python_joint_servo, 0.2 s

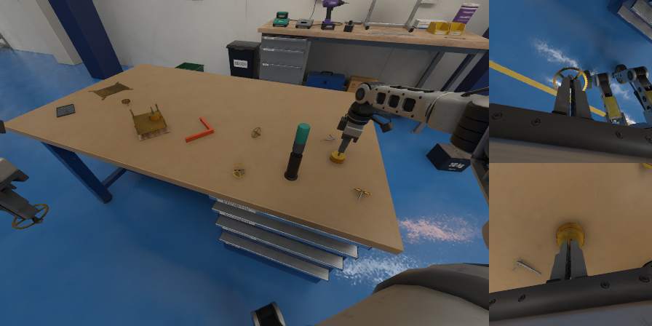R joints 78 61 -94 51 95 -74 129, 481 -540 60, 1 0 -100, -65 76 0, 4. L joints 79 63 -72 107 89 -99 19, 421 300 195, -1 -1 -100, -40 -92 1, 4. Torso joints 385. Base. Head -20 45. Camera 117 -27 500, 67 -24 -71, -34 -94 0
right.servo_j([1.359, 1.057, -1.645, 0.888, 1.660, -1.298, 2.253])
right.gripper.move(0.004)
left.servo_j([1.385, 1.105, -1.254, 1.864, 1.548, -1.733, 0.337])
left.gripper.move(0.004)
torso.move(0.385)
base.move(0.000, 0.000, 0.000)
head.move(-0.342, 0.787)

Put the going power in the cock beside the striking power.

right.servo_j([1.374, 1.065, -1.641, 0.899, 1.653, -1.315, 2.257])
right.gripper.move(0.000)
left.servo_j([1.385, 1.106, -1.254, 1.865, 1.548, -1.733, 0.337])
left.gripper.move(0.000)
head.move(-0.340, 0.787)
